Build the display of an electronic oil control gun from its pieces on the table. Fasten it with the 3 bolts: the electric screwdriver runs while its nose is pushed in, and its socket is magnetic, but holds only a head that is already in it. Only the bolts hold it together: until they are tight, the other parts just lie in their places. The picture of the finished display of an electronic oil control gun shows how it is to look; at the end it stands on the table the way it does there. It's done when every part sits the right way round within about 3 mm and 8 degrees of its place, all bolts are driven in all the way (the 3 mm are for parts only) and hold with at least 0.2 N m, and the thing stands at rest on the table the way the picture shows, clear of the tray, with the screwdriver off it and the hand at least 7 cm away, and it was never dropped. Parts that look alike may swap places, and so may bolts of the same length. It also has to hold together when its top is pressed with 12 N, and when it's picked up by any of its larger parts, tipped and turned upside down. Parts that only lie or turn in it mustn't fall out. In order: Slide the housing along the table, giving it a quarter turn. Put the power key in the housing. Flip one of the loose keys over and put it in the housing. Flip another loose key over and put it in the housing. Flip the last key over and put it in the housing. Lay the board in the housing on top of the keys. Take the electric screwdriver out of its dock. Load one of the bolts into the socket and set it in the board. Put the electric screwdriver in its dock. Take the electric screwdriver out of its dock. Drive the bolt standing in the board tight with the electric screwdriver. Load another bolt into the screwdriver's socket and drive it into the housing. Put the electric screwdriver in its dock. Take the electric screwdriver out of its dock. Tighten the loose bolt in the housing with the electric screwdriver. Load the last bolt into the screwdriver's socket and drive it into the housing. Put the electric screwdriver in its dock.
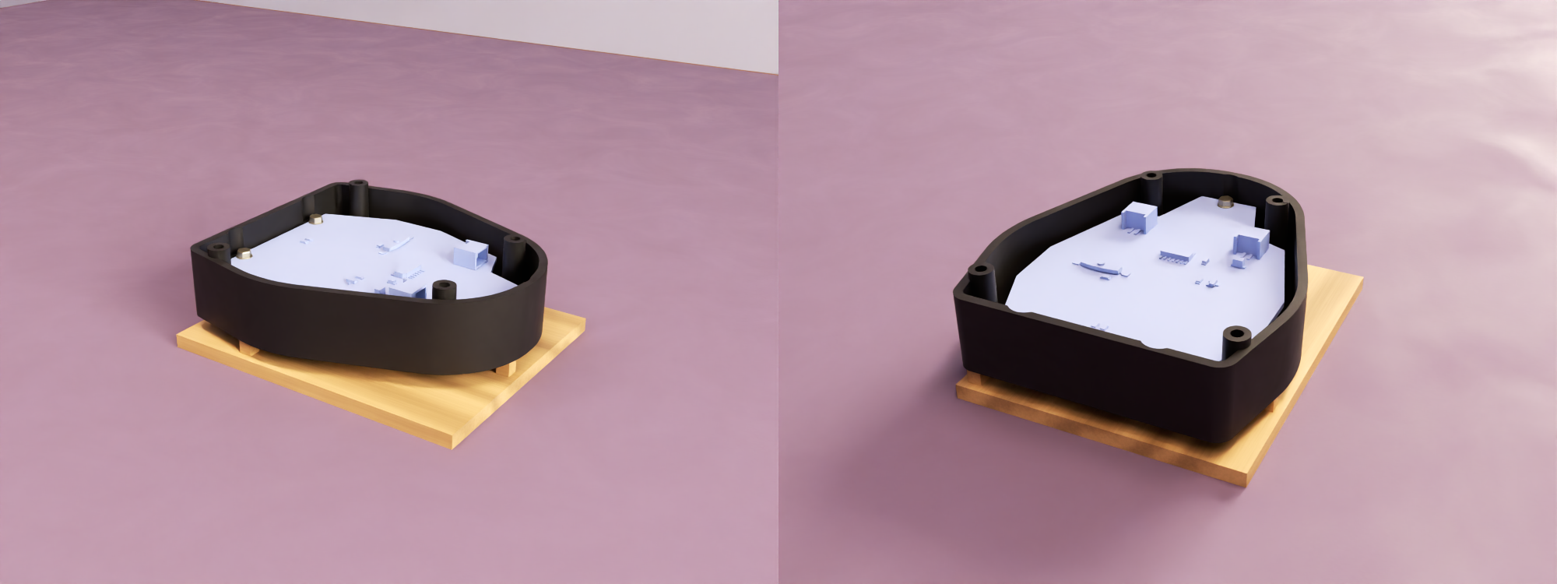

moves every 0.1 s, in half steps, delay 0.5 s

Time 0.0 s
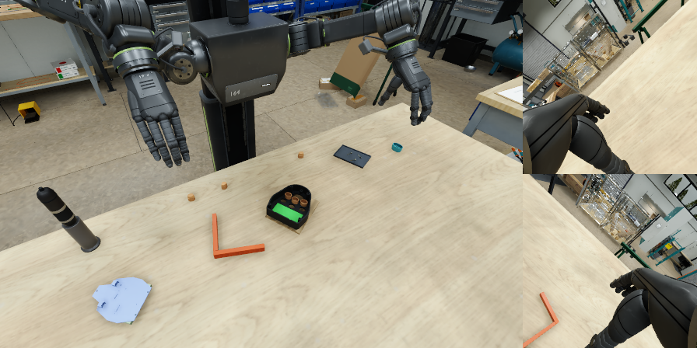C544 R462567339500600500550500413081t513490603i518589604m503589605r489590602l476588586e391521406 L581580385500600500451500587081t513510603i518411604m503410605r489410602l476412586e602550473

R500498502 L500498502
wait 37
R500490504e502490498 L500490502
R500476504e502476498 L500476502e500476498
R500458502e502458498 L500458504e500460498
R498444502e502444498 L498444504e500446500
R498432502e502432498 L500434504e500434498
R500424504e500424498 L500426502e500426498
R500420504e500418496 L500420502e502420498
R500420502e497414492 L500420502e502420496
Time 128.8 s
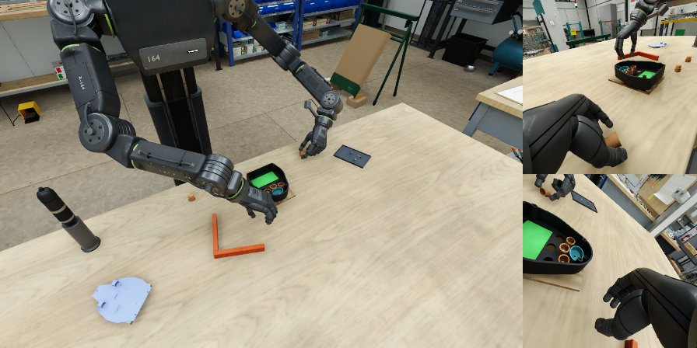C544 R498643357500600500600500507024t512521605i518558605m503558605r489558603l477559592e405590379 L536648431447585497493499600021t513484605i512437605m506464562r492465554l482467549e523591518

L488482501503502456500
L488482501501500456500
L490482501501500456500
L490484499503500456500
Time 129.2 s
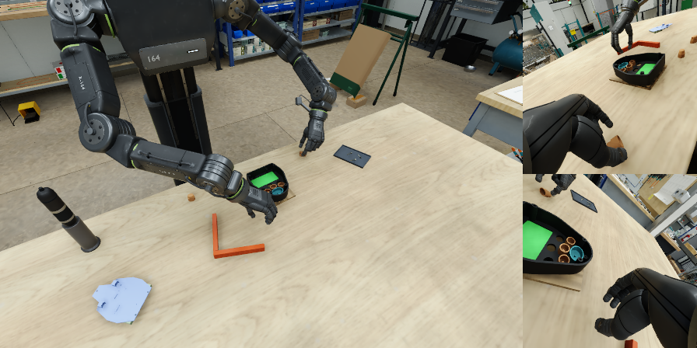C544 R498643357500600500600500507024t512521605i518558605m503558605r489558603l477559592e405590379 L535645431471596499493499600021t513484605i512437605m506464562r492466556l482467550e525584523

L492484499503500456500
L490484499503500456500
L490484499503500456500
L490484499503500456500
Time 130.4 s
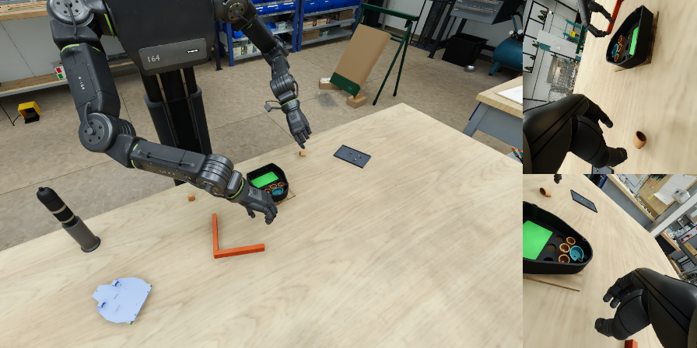C544 R498643357500600500600500507024t512521605i518558605m503558605r489558603l477559592e406590379 L534637431547588504493500600021t513484605i512437605m506464562r492466556l482467550e510594527

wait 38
L498498502500500496500
L496494504501502488500
L495492508502502476500
L495490510502504466500
L495496510502504462500
L495516508502504468500
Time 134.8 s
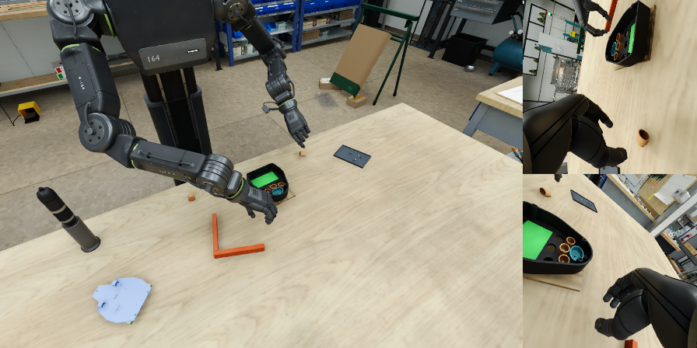C544 R498643357500600500600500507024t512521605i518558605m503558605r489558603l477559592e406590379 L534636431550587504493500600021t513484605i512437605m506464562r492466556l482467550e510595527

L496538504499504478500
L496554502
L496560502
L498552502500500498500
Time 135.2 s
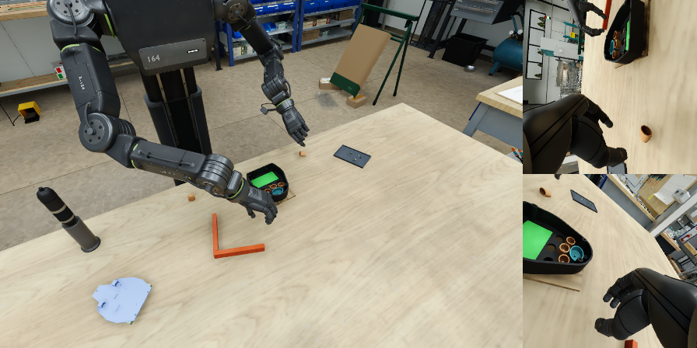C544 R498643357500600500600500507024t512521605i518558605m503558605r489558603l477559592e406590379 L534635432562578504495499600021t513484605i512437605m506464562r492466556l482467550e505596528

L498542502
L498532502
L498524502
hold
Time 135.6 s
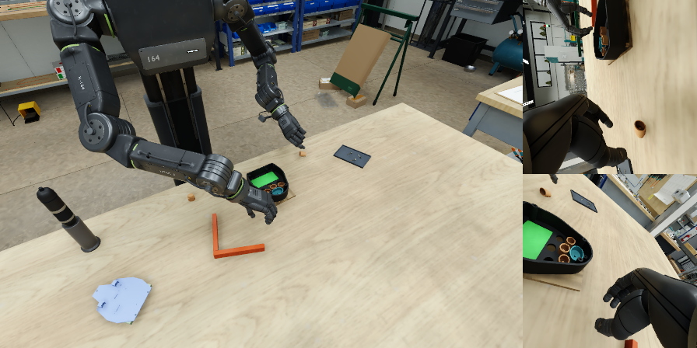C544 R498643357500600500600500507024t512521605i518558605m503558605r489558603l477559592e406590379 L534640432571570502497500600021t513484605i512437605m506464562r492466556l482467550e500599529

L498504500
hold
Lt500495500i500504500
Lt500490500i500509500
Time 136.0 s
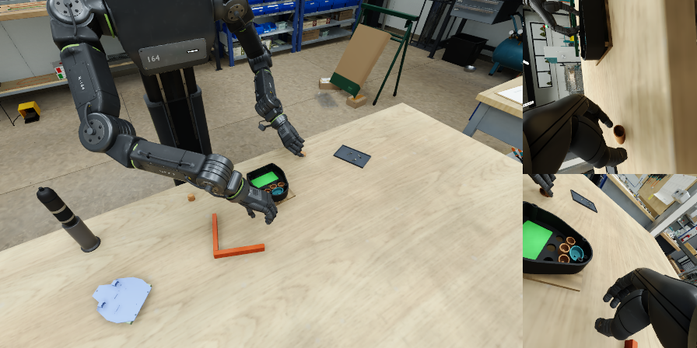C544 R498643357500600500600500507024t512521605i518558605m503558605r489558603l477559592e406590379 L534649433572569502497500600021t513484605i512437605m506464562r492466556l482467550e496601527

Lt500497499i500505500
Lt500493498i501507498m500500498r500500498l500500499
Lt500493498i501506498m500500497l500500498
Lr500500497
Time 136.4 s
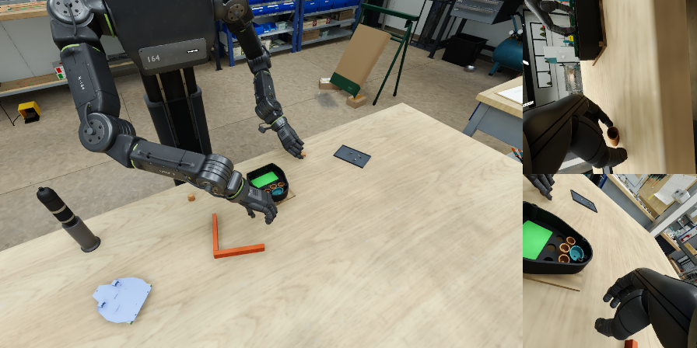C544 R498643357500600500600500507024t512521605i518558605m503558605r489558603l477559592e406590379 L534651433572569502497500600020t513483605i512438605m506464562r492466556l482467550e496602527

Lm500500497l500500498
Lm500500497r500500498l500500498
Lr500500498
Lm500500498r500500498l500499499
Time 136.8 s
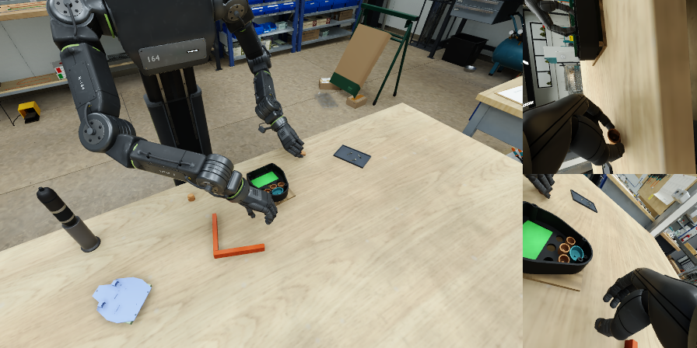C544 R498643357500600500600500507024t512521605i518558605m503558605r489558603l477559592e406590379 L534650433572569502497500600009t513476604i513446604m506464561r492466554l482467549e496602527

Lm500499499r500499498l500499499
hold
Ll500499499
Lt501495499
hold
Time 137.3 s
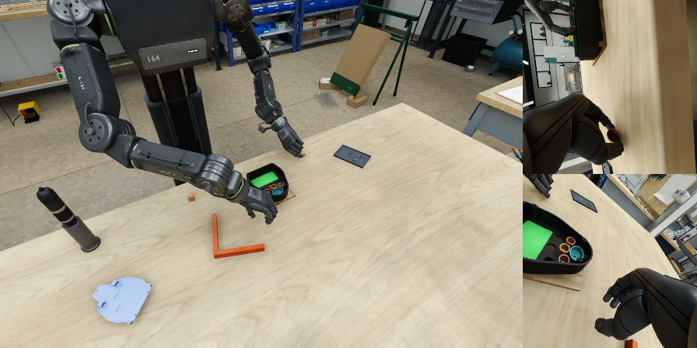C544 R498643357500600500600500507024t512521605i518558605m503558605r489558603l477559592e406590379 L534650433572569502497500600009t513476604i513445605m506463556r492465550l482466546e496602527

L498492502500498502500
L498482502498496504500
L500480500491488511500t500495499
L500484500483480517500
L500490500478474523500
L500492500478474523500
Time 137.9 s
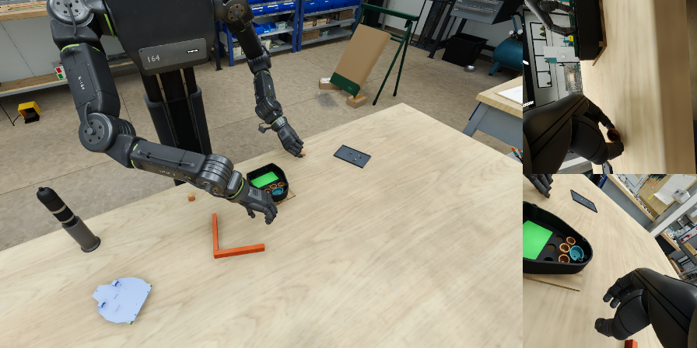C544 R498643357500600500600500507024t512521605i518558605m503558605r489558603l477559592e406590379 L534650433572570503497500600009t513475604i513445605m506463556r492465550l482466545e496601527

L500492502478474525500
L500492502478472525500
L502492502478472523500
L502494502478472523500
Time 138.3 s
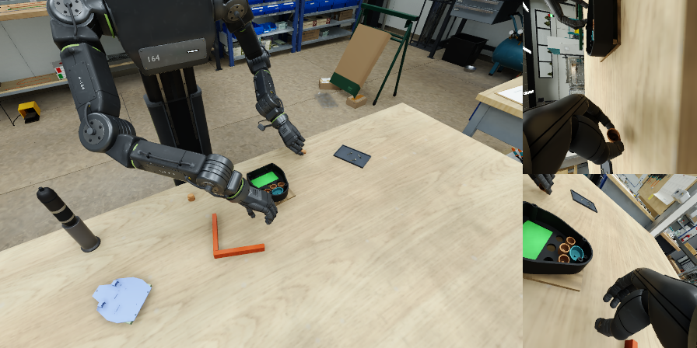C544 R498643357500600500600500507024t512521605i518558605m503558605r489558603l477559592e406590379 L534648433564576504486507599009t513475604i513445605m506463556r492465550l482466545e493602527

L502492502476472523500
L502492502476472525500
L500494502476472525500
L502494502478472525500
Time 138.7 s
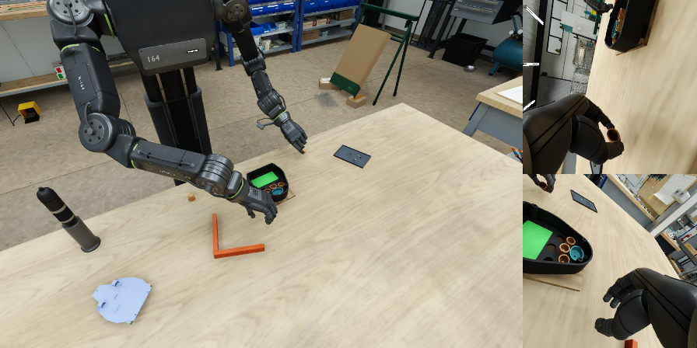C544 R498643357500600500600500507024t512521605i518558605m503558605r489558603l477559592e406590379 L534647433551586503468516593009t513475604i513445605m506463556r492465550l482466545e488604526

L502494502478474523500
L502496502478474525500e481506489
L502498502478472525500
L502500502478472525500
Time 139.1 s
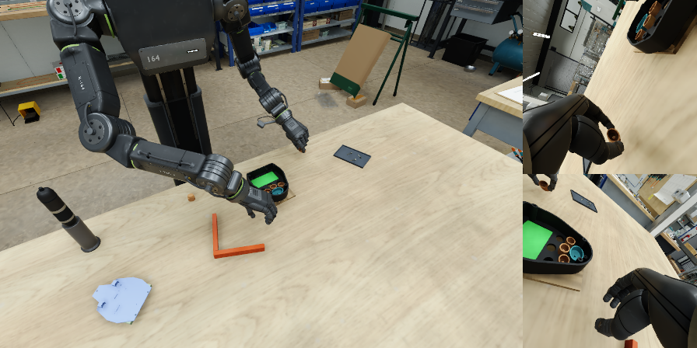C544 R498643357500600500600500507024t512521605i518558605m503558605r489558603l477559592e406590379 L534646433538593497449523583009t513475604i513445605m506463556r492465550l482466545e483606525

L502500504478472523500
L502500504478472523500
L502500504478472525500e486504493
L502500504478472525500e500500500
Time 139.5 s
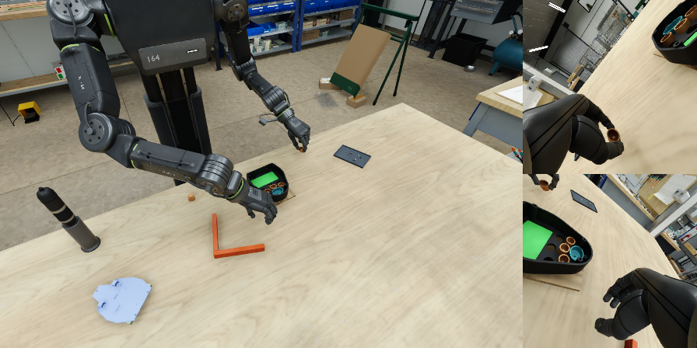C544 R498643357500600500600500507024t512521605i518558605m503558605r489558603l477559592e406590379 L535646433524597490433524570009t513475604i513445605m506463556r492465550l482466545e479607523

L502502504478474525500
L500502504476474525500e496500502
L500502504476472525500e500500504
L500500504478472523500e506498506
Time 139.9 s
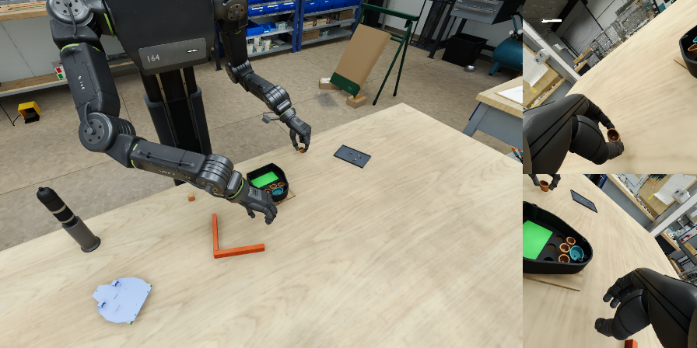C544 R498643357500600500600500507024t512521605i518558605m503558605r489558603l477559592e406590379 L535646433512597480418521554009t513475604i513445605m506463556r492465550l482466545e474609521

L500500504478472523500e508496507
L500502504478474525500
L500504504481478521500e496500500
L500508504485482517500
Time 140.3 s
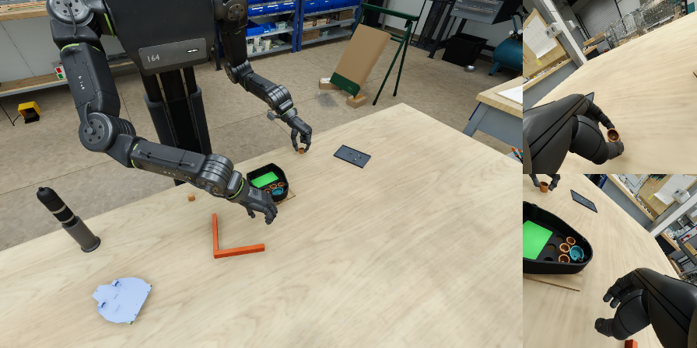C544 R498643357500600500600500507024t512521605i518558605m503558605r489558603l477559592e406590379 L535647433501594467408514536009t513475604i513445605m506463556r492465550l482466545e474609521

L500510502491488509500e504500502
L500510502
L500506500e514496507
hold
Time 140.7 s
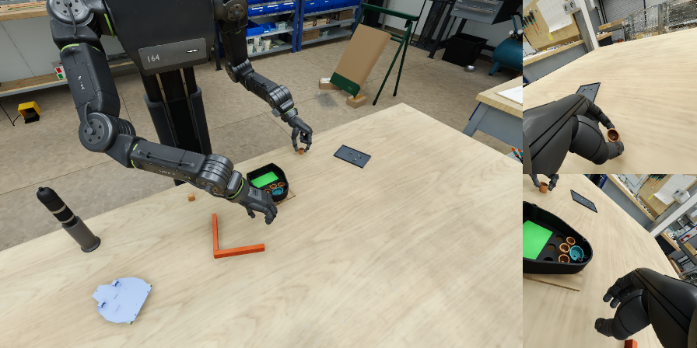C544 R498643357500600500600500507024t512521605i518558605m503558605r489558603l477559592e406590379 L535647433494589455402503520009t513475604i513445605m506463556r492465550l482466545e474608522

Lt499495499
hold
hold
hold
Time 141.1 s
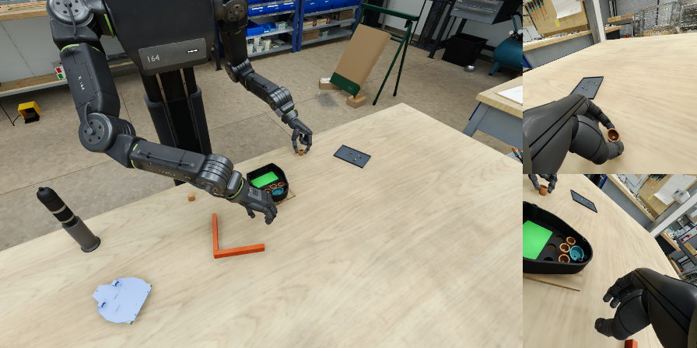C544 R498643357500600500600500507024t512521605i518558605m503558605r489558603l477559592e406590379 L535649433493587451401500515009t513475604i513445605m506463556r492465550l482466545e474608522

hold
Lt499496499
Lt500498500i500502500
Lt500501500i500499500
Li500499500
Lt500502500i500498500
